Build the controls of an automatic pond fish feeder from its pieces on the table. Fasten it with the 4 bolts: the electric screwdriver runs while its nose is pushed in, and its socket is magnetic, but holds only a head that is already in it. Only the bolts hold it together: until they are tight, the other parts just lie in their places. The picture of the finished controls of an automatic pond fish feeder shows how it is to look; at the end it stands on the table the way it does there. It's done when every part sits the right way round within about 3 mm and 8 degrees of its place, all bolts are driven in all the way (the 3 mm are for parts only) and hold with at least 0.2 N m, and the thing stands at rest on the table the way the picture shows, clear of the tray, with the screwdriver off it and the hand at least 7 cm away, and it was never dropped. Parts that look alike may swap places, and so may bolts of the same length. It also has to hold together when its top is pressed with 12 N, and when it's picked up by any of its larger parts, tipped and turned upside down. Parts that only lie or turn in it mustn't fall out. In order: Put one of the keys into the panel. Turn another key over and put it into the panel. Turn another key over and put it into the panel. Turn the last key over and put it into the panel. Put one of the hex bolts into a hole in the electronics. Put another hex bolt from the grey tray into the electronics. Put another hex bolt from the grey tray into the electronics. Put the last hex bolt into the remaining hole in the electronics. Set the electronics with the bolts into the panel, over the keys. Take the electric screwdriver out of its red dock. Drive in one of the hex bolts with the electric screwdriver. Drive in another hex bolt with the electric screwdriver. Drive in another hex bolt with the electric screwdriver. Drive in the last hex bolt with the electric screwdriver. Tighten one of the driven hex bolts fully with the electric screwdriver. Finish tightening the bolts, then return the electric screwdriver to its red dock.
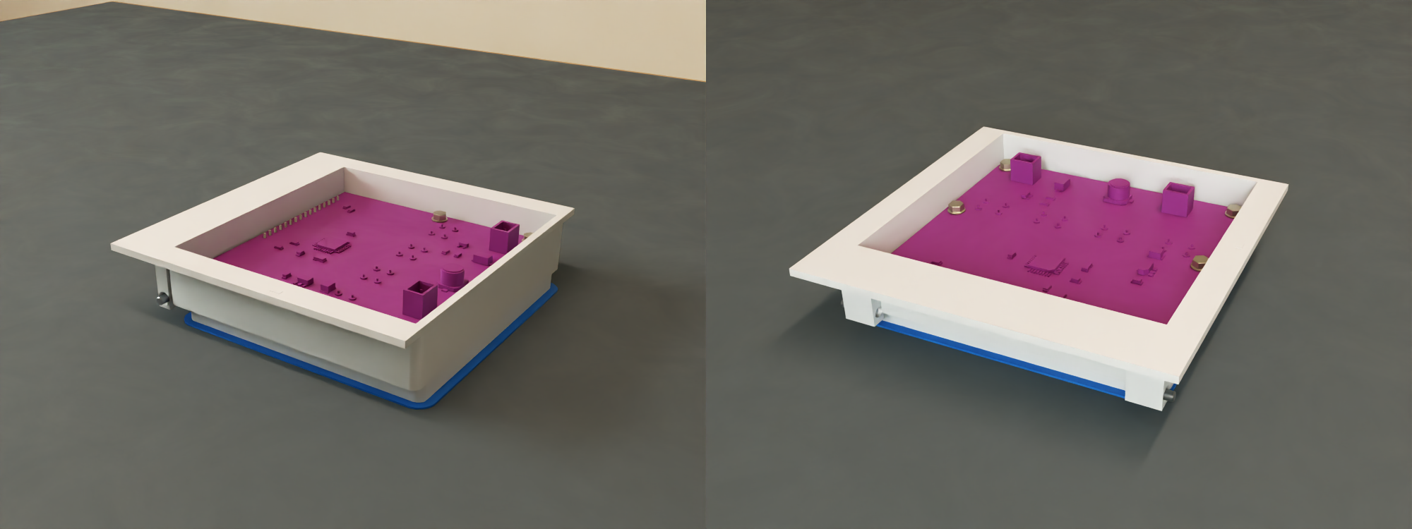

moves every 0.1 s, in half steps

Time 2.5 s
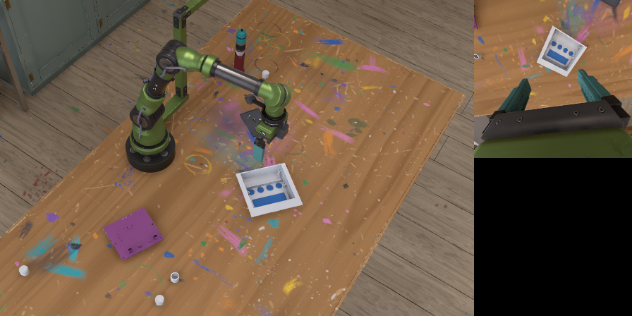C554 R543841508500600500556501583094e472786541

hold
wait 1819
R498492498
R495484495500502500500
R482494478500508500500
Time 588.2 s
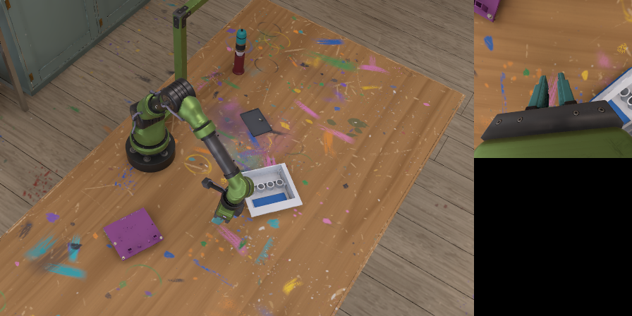C554 R510898483474596511528497596022e477796516

R576502572497474493500
R573502575497474493500
R568502578500474492500
R562502579500474492500
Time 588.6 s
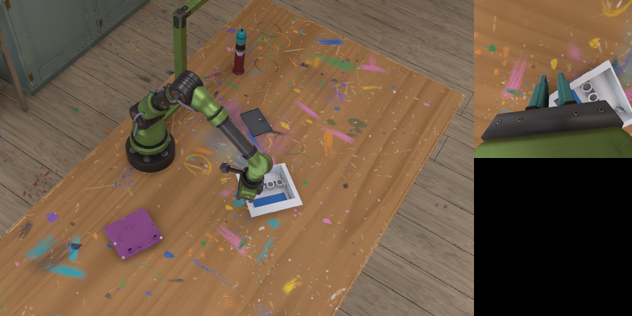C554 R526899499477597504508497600022e482796522

R555500584499474494500
R549498587499474494500
R542498588502474492500
R540498589502474492500
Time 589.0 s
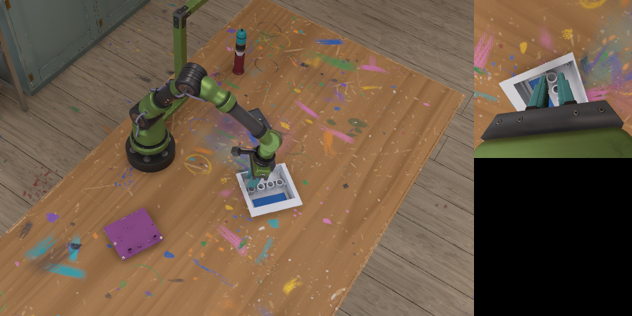C554 R536899518482598500488498599022e485795529

R535498594502472492500
R528500597500472492500
R522500600502474492500
R517498601502474492500
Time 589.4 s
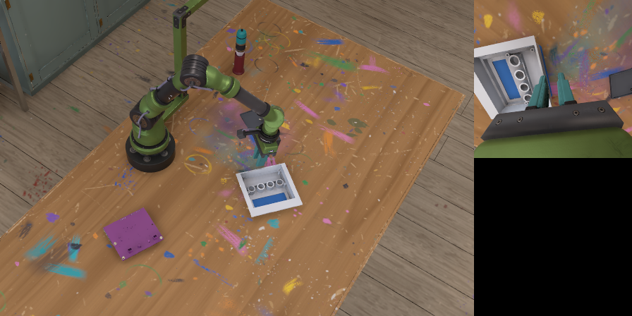C554 R542899540488599497468499595022e487793536

R513500602501474494500
R511502604503474494500
R508502605503474493500
R509502603503474493500
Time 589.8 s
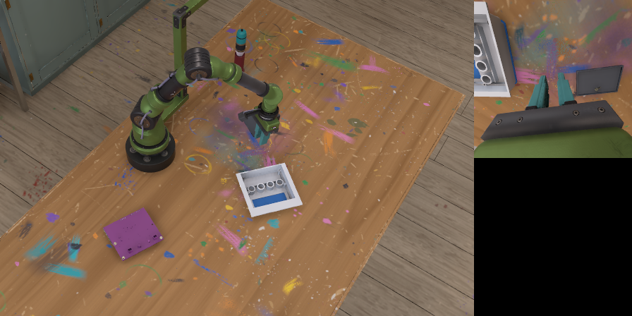C554 R544899563494600497450500586022e489793543

R507502601503476494500
R505504599505476495500
R507508593505476495500
R504516584503480494500
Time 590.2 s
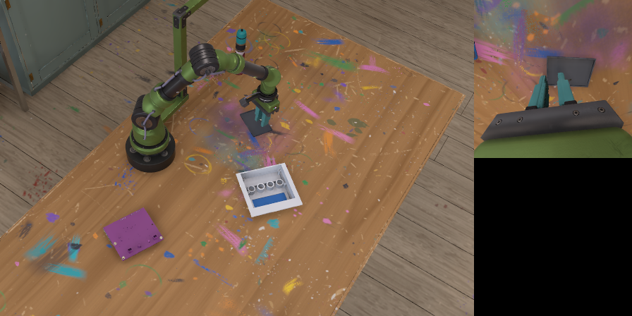C554 R545900583498600499435500576022e494795549

R501532567503484496500
R499542547503488496500e532524512
R498538522
R499528506
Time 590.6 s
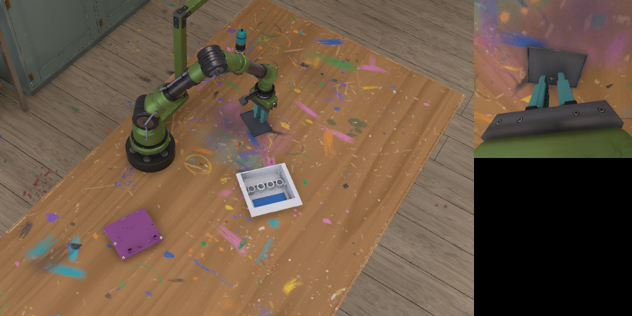C554 R545908592500600500430500571022e500800553

R500514500500498500500
R500504498
hold
hold
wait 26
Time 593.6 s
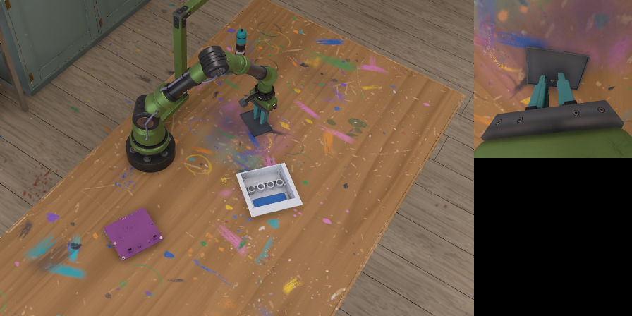C554 R545909592500600500429500571022e500801553

R500504500500502500500
R498510500
R498514500500502500500
R500514500500502500500
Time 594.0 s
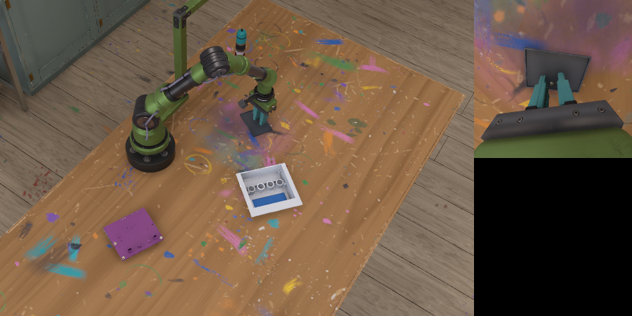C554 R545911592500600500430500572022e501801553

R500510500
hold
R498502500
R500502500
R502502500500502500486
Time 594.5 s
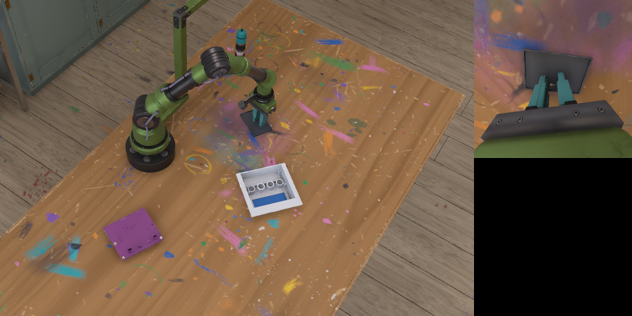C554 R545912592500600500430500572022e502802554

hold
hold
hold
hold
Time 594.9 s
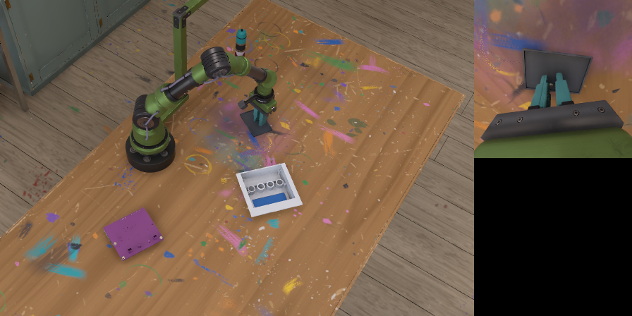C554 R545912592500600500431500572016e502802554

hold
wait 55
R500492500
R500478500
R498460487500504500500
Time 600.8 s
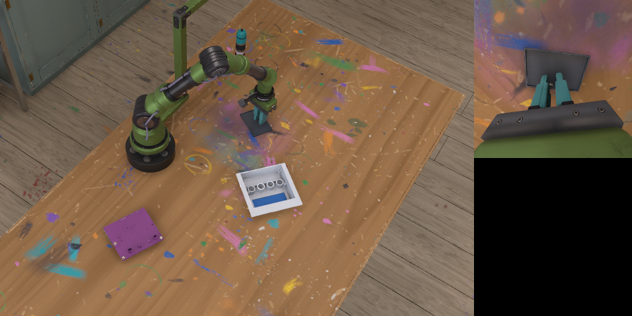C554 R545909592500600500431500573016e501801554

R496446469500512500500
R497448442500526500500
R499458418500538500500
R499474400500544502500
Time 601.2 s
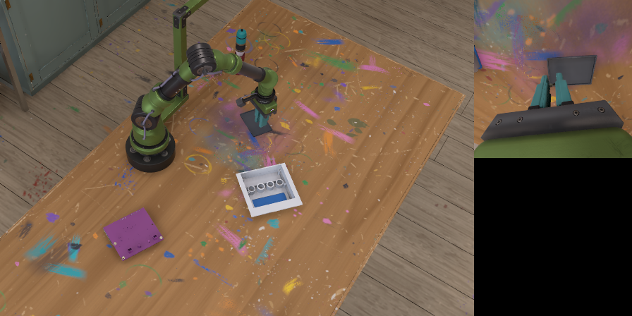C554 R544899577500600500449500586016e492794548

R496488393500544502500
R494496393500546500500
R490498392500548500500
R484498393500548500500
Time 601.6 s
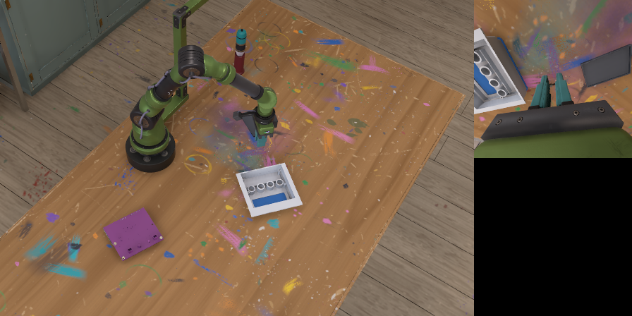C554 R543898554500600501482499598016e485791542

R478500394498548500500
R475502397498548502500
R471506399500550502500
R466506400500550500500
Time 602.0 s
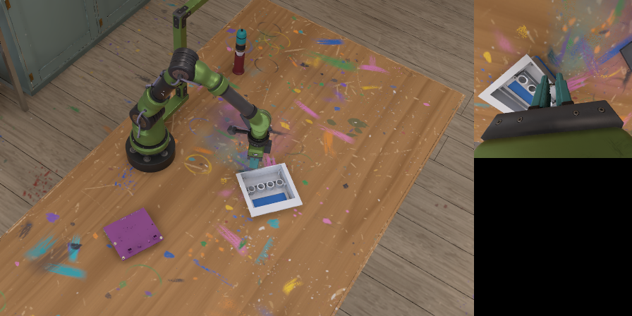C554 R538898534499600500514500599016e480789537

R460502403500550500500
R453498405500552500500
R446498408498552500500
R442498409498550502500
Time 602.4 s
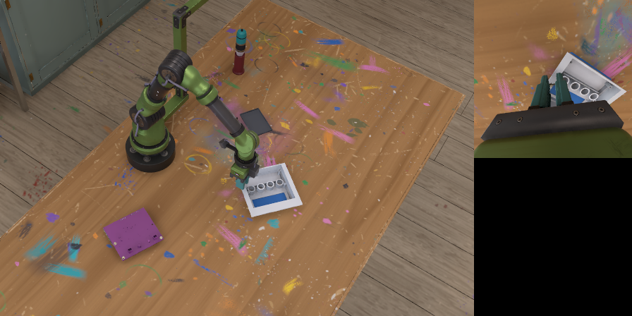C554 R526899511500600500555500584016e475788534

R439498413500550502500
R436498419500550500500
R430500421500550500500
R428504427500548500500
